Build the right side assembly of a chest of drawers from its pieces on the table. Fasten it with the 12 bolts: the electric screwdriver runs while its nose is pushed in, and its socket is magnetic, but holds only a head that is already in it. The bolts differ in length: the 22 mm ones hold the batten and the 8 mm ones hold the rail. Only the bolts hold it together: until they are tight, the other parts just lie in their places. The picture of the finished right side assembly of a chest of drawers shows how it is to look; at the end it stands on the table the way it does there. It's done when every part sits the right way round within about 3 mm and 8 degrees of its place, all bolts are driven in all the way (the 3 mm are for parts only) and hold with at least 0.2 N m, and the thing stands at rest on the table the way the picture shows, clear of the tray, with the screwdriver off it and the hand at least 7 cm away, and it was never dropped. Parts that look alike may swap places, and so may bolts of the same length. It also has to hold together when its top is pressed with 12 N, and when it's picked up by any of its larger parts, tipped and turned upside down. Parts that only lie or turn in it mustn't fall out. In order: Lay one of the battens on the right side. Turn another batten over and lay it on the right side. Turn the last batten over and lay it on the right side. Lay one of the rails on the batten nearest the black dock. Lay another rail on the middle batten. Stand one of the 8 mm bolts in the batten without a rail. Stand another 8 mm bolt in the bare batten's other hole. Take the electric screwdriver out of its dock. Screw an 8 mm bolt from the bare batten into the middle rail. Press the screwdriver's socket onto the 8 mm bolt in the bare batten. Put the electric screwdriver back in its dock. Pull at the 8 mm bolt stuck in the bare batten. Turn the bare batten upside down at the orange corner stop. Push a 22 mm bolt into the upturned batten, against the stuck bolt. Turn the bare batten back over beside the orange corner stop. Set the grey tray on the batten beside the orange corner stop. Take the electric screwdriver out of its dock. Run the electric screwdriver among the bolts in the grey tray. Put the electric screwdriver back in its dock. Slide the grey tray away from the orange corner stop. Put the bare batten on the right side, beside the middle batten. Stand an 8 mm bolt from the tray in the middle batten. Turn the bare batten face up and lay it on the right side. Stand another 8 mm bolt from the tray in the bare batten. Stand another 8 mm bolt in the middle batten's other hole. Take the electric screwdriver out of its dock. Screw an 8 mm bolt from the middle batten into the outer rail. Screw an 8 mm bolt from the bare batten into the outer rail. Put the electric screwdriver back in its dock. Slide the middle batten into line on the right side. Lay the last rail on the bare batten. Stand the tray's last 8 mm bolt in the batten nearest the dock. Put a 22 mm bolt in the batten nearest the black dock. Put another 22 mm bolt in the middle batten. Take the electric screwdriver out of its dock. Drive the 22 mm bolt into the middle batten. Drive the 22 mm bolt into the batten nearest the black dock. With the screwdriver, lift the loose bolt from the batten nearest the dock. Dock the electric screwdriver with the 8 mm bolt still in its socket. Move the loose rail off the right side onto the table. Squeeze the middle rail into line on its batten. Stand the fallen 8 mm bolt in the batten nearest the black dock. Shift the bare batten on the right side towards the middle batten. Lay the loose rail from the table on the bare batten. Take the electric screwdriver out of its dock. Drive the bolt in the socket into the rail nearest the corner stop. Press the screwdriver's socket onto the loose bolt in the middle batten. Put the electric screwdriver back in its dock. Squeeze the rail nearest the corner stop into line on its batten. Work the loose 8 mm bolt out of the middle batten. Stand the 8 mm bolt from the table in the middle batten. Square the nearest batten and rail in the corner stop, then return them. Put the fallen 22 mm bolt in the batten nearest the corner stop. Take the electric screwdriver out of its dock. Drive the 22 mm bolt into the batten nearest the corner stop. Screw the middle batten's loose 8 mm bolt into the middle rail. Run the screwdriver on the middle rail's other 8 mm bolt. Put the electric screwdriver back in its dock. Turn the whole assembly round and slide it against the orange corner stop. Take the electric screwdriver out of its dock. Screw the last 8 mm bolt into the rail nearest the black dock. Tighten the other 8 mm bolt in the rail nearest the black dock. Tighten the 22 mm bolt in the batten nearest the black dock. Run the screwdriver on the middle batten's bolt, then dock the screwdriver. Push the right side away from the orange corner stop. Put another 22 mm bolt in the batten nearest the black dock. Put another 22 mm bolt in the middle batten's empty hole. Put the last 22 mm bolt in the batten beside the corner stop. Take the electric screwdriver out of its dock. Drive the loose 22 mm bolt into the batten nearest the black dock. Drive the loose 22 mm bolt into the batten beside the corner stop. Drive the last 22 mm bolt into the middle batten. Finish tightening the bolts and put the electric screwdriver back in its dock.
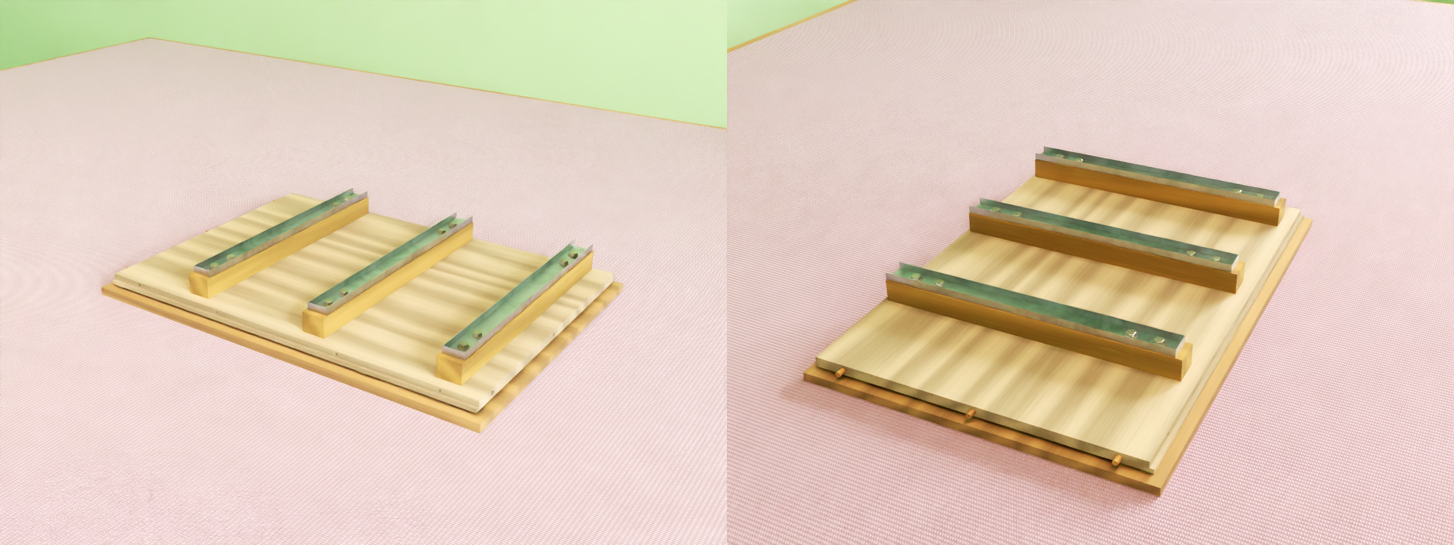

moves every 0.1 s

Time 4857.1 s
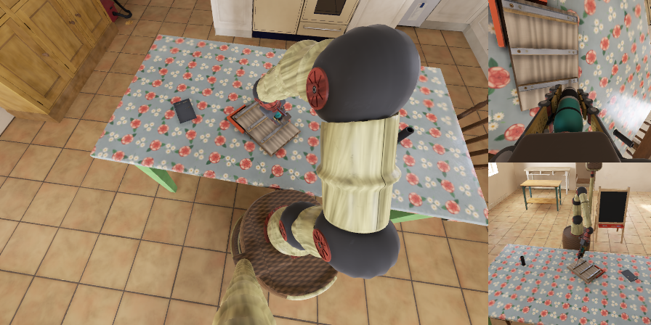C566 R540678387533589532566454559033e534541294

R498500497
R498500496
R498500496
R498499496
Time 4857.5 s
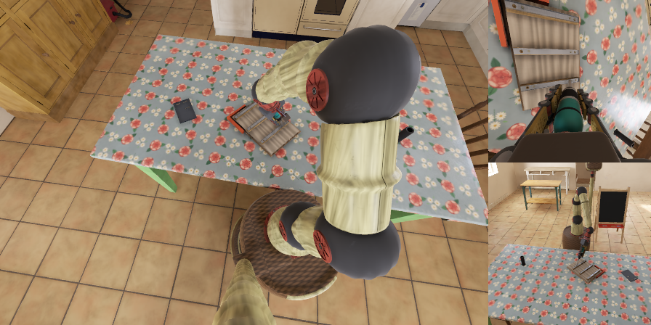C566 R539678386533589532566454560034e534541293

R498497497
R498494497
R498490498
R498487498
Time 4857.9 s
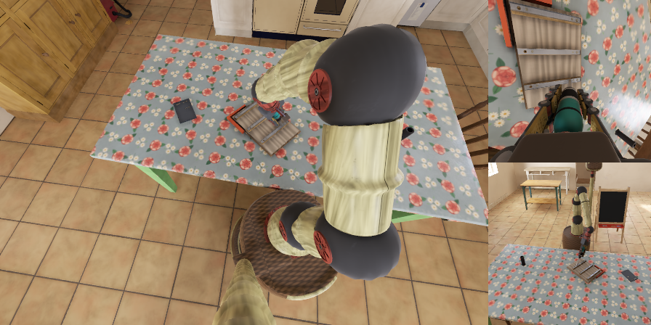C566 R538676384532590531566456560033e534540291

R499486498
R500489498
hold
hold
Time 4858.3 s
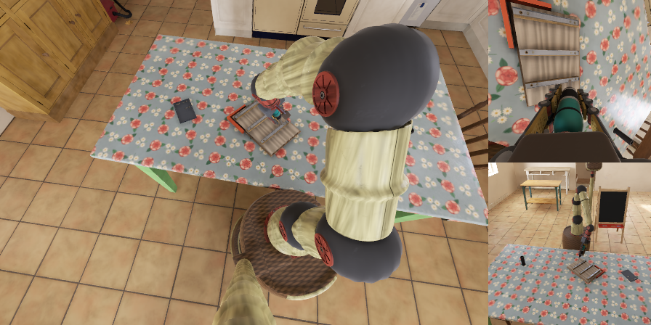C566 R537673384532590531567456560034e535539289

hold
hold
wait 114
R501497499
R501496499
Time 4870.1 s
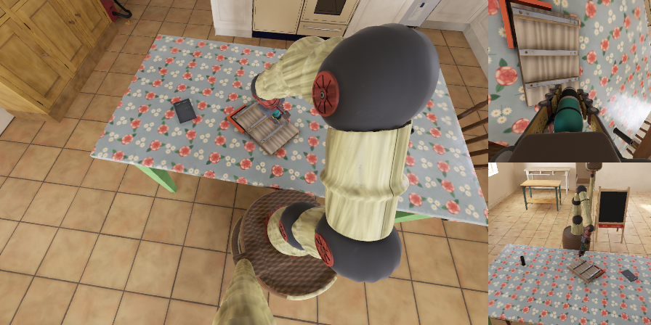C566 R538673384532590531566455560033e535539289

R501495500
R501494500
R500494499
R500495499
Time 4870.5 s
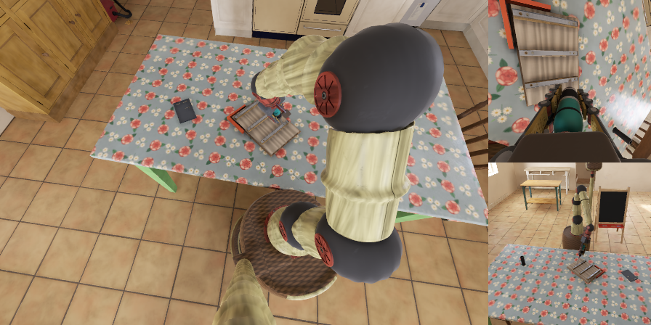C566 R537671384532590531566455560033e535538289

R501496499
hold
hold
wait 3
R501496500
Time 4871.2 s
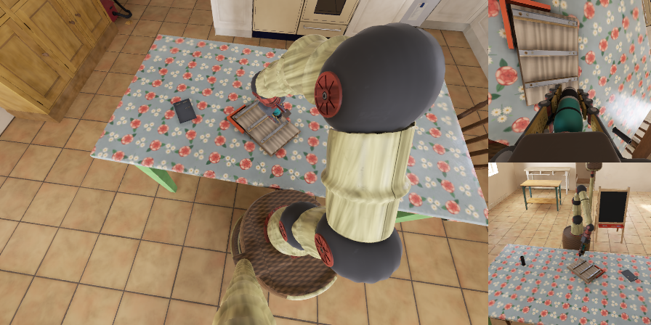C566 R538671384532590531566455560033e535538289

R503494501499501502500
R507493506496502504500
R512492511494502507500
R518492518491502511500
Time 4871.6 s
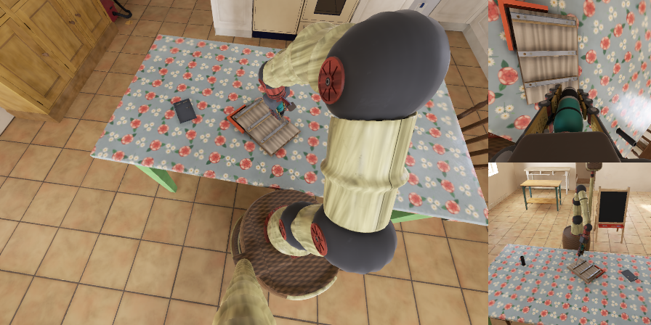C566 R541669388526594524571465561034e536537292

R524493523489503514500
R526496525488504515500
R524501525489503515500
R520503519492503512500
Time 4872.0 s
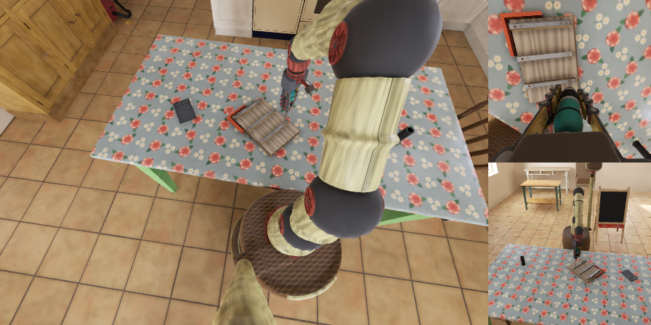C566 R551669398505600506579492561034e543539306

R515504513494502508500
R509503506497501505500
R504502502
R501501499
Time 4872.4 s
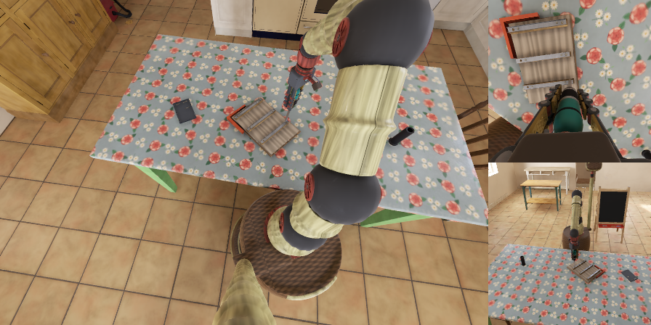C566 R555672401499600501580500560034e547543314

hold
hold
R500498499
hold
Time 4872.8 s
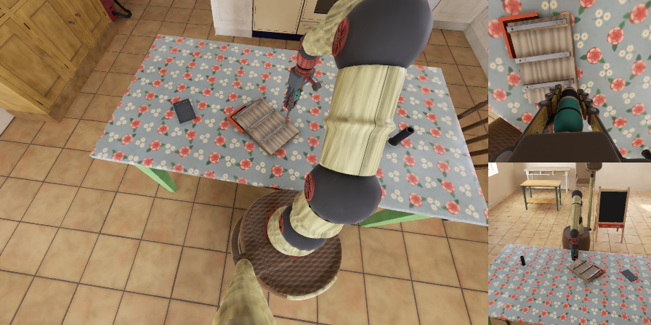C566 R555672401499600501580500560034e547543314

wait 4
R499496499
hold
hold
R500496499
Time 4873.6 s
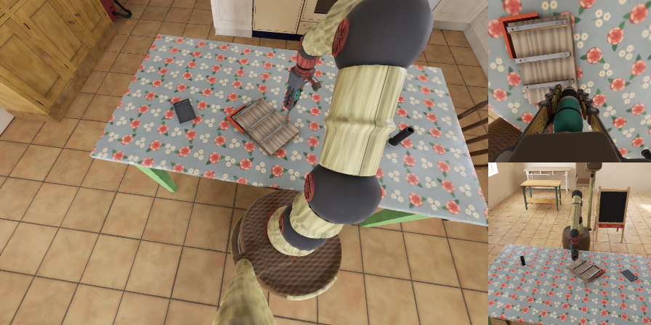C566 R555672401499600501580500560034e547543314

hold
hold
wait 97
R500498498
R500498497
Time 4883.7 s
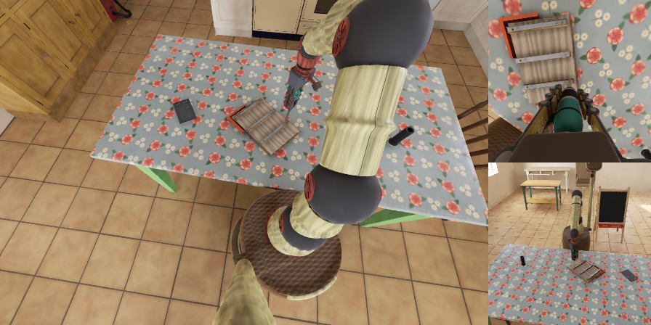C566 R555672401499600501580500560034e547543314

R500499495
R501499495
R501499495
R501499497499500500500
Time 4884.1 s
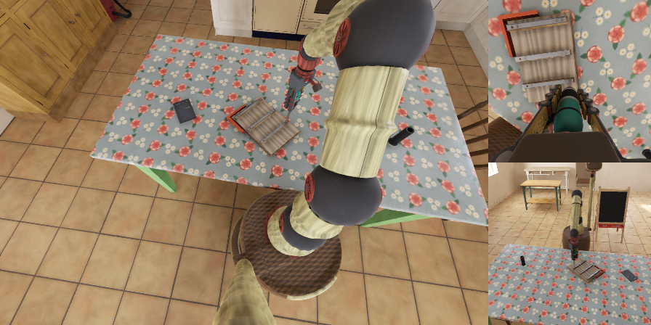C566 R555672400499600501580500560034e547542313

R500500498
R499500499
R499500499
R500500498
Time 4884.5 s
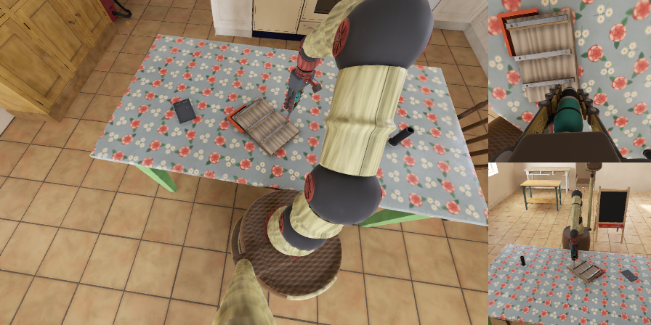C566 R555673399499600500580500560034e547543314

R500500498
R500497499
hold
hold
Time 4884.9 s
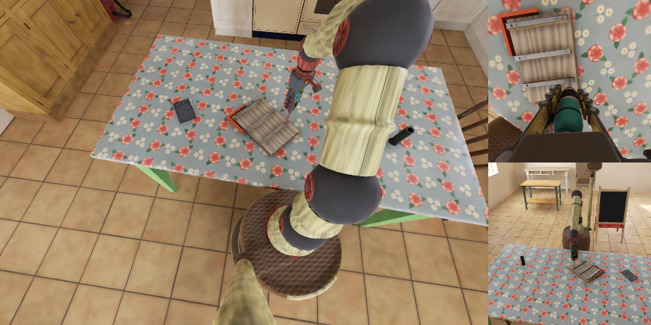C566 R555673399499600500580500560034e547543314

hold
hold
hold
hold
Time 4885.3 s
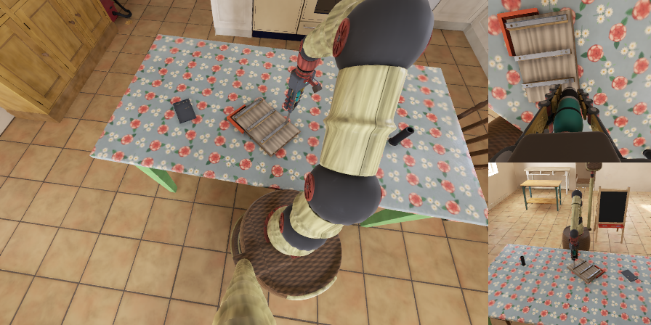C566 R555673399499600500580500560034e547543314

hold
hold
hold
hold
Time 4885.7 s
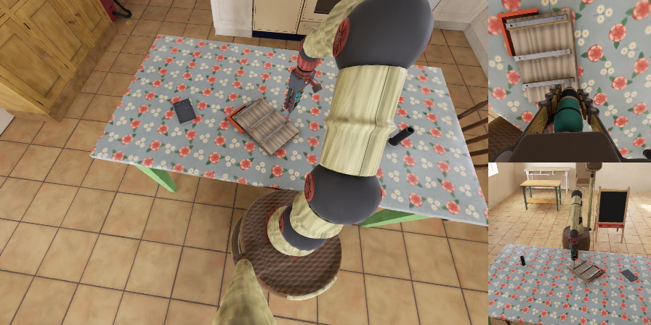C566 R555673399499600500580500560034e547543314

hold
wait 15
R499496498
hold
hold
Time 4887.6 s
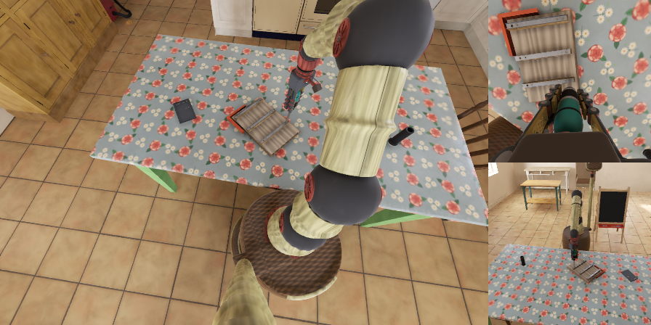C566 R555673399499600500580500560034e547543314

hold
R499499499
R499500499
R500500499
R500497498
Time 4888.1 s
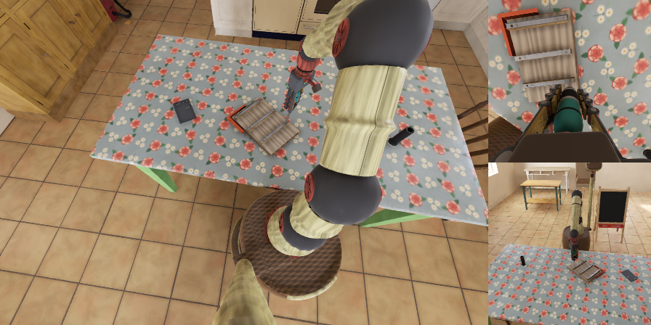C566 R555673400499600500580500560034e547543314

hold
hold
hold
hold
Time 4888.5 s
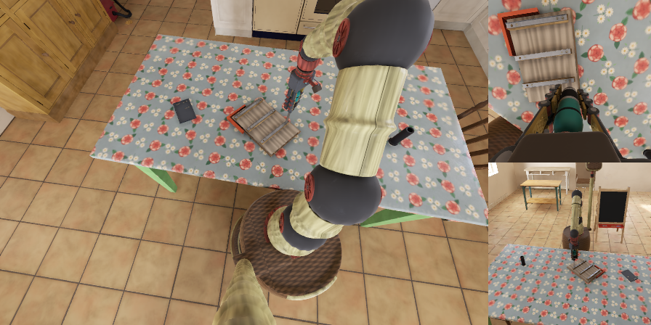C566 R555673399499600500580500560034e547543314

hold
hold
hold
hold
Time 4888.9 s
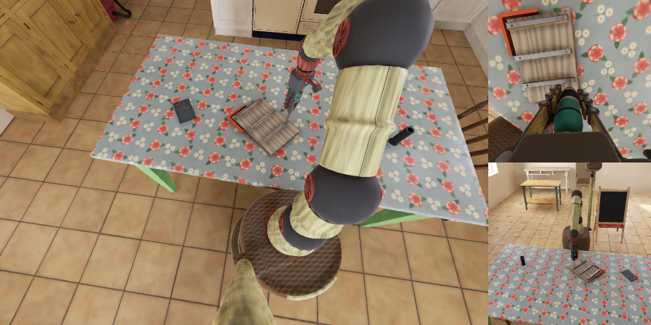C566 R555673399499600500580500560034e547543314

hold
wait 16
R500496500
R500495500
hold
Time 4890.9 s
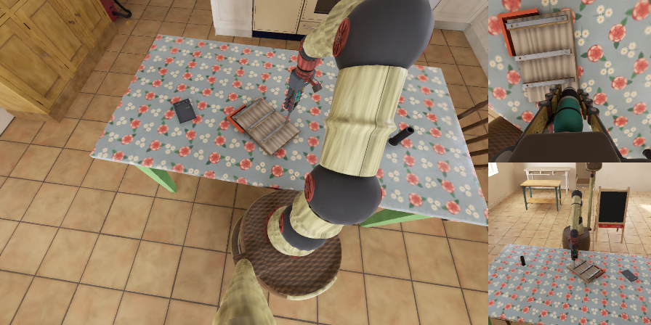C566 R555673399499600500580500560034e547543314

hold
hold
R500497500
R500498500
R500499499
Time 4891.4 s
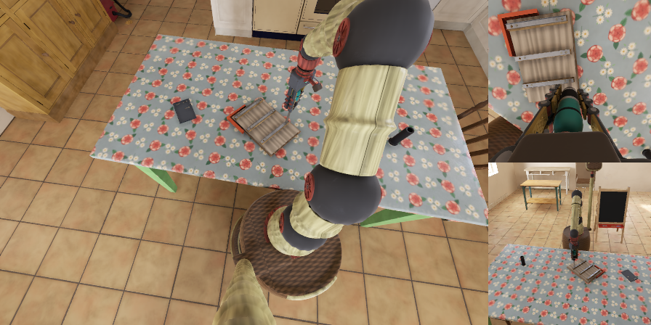C566 R555673400499600500580500560034e547543314

R499500499
R499500499
R500500499
R500500499501500500500
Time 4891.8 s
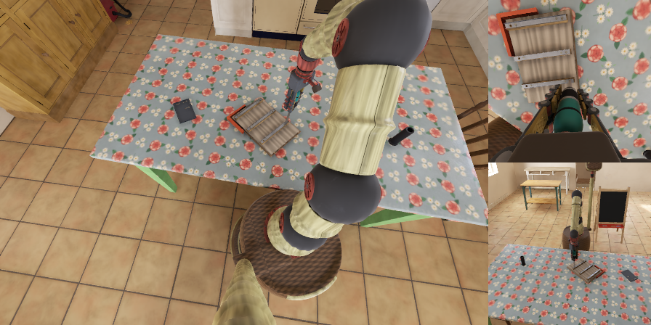C566 R555674400499600500580501560034e547543315

R500497499500500500500
hold
hold
hold
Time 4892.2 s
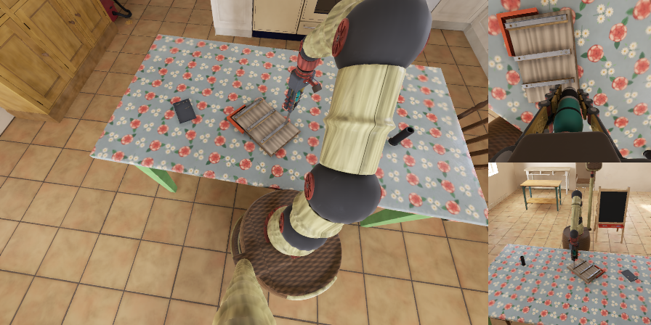C566 R555674400499600500580501560034e547543315

R499497498501500500500
hold
hold
hold
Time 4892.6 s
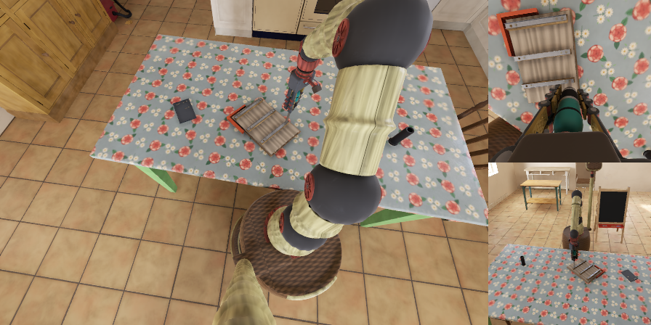C566 R555674400499600501580500560034e547543315

hold
hold
R500497499
hold
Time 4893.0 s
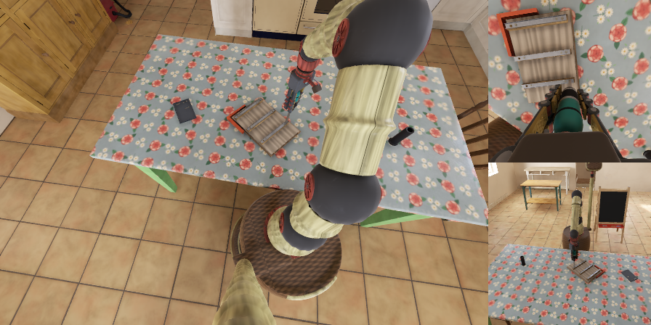C566 R555674400499600500580500560034e547543315

hold
hold
hold
hold
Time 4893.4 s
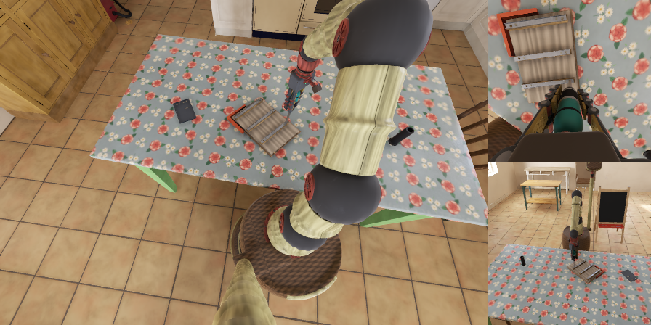C566 R555674400499600500580501560034e547543315

hold
hold
hold
hold
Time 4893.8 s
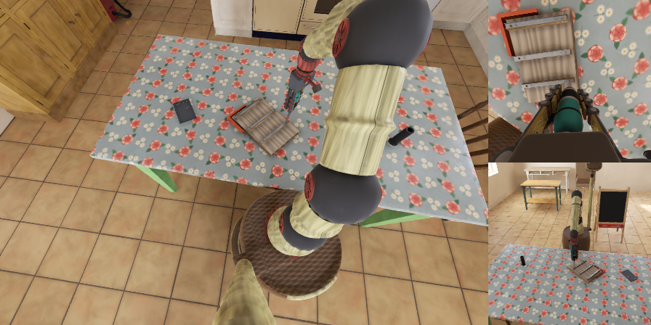C566 R555674400499600500580501560034e547543315

hold
hold
hold
hold
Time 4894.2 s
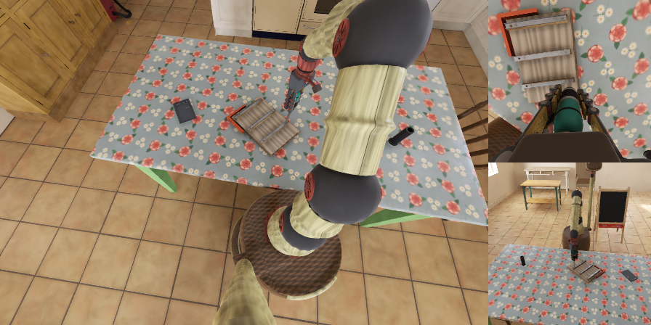C566 R555674400499600500580501560034e547543315

hold
hold
R499500498
R499502496
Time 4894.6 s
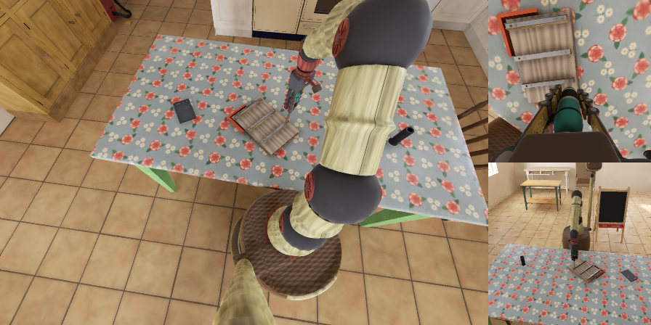C566 R555674400499600501580500560034e547543315

R499504496
hold
hold
hold
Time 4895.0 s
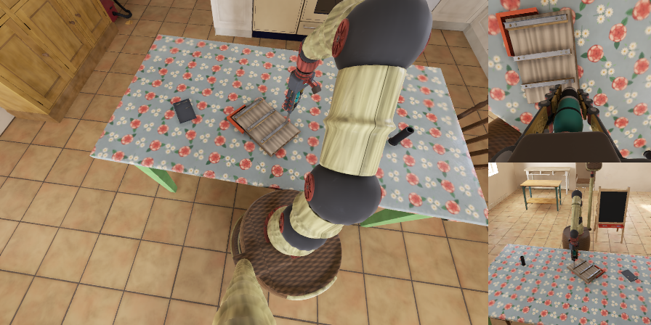C566 R555675400499600501580500560034e547543315

R499503498
hold
hold
R500503497
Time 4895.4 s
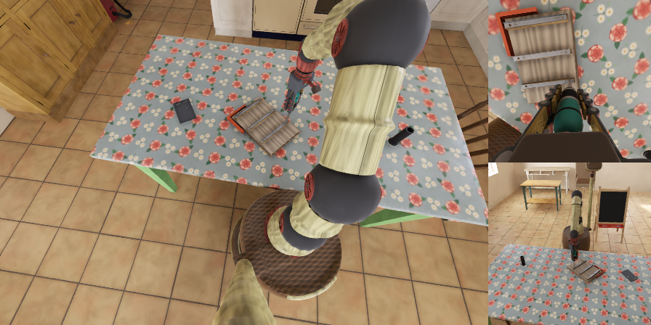C566 R555675400500600501580500560034e547543315

hold
hold
hold
hold
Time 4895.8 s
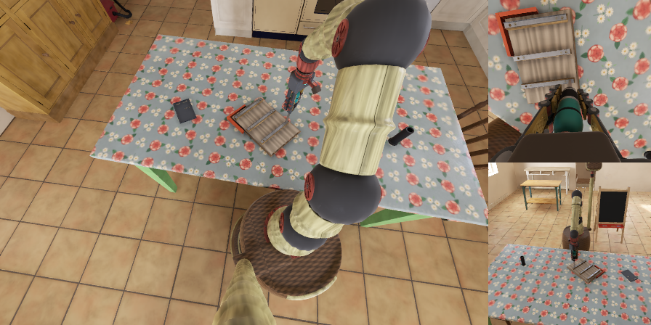C566 R555675400499600501580500560034e547543315

R499503497
hold
hold
hold
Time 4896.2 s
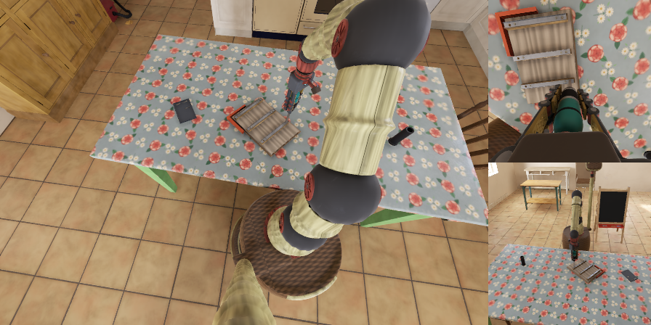C566 R555675400500600501580500560034e547544315

R500503497
hold
hold
R499503497
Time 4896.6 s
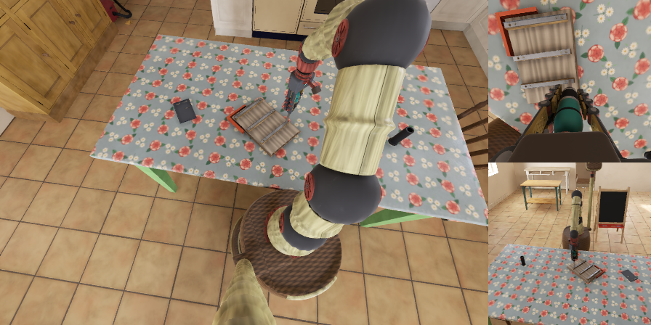C566 R555675400499600501580500560034e547544315

hold
hold
hold
R499502497500499500500
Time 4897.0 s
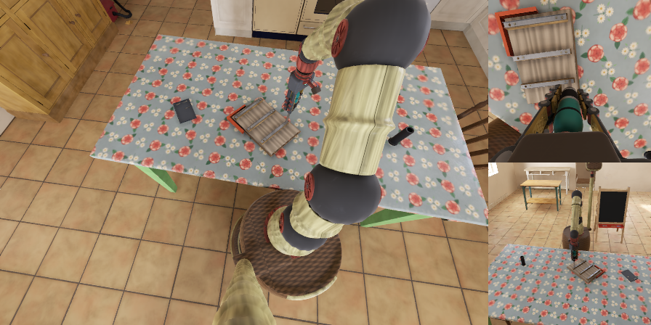C566 R555675400499600501580500560034e547544315

R499501497500495500500
R500493498500493500500
R500479498
R499472500
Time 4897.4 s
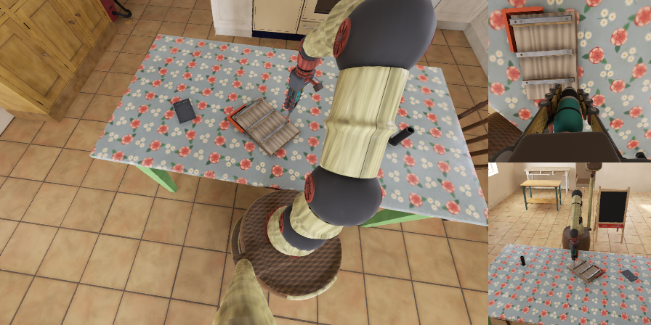C566 R555670399500600501576500565034e547542313

R497476502
R496488501
hold
hold
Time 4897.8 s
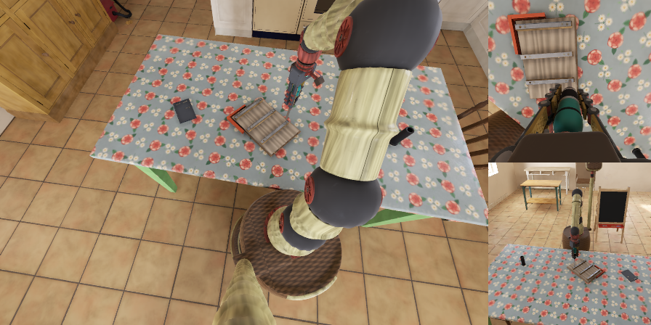C566 R554666400500600501576500565034e546541311

R500497499
hold
hold
hold
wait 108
